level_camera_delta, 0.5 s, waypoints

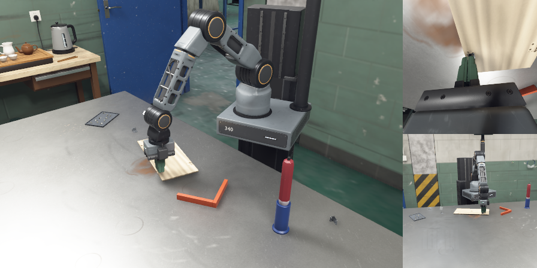R -155 680 1044, -4 100 -1, 91 4 41, 0. Base. Camera 1477, -1 47 88, 100 2 0

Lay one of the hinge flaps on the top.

R524480480505498519500 B500500500
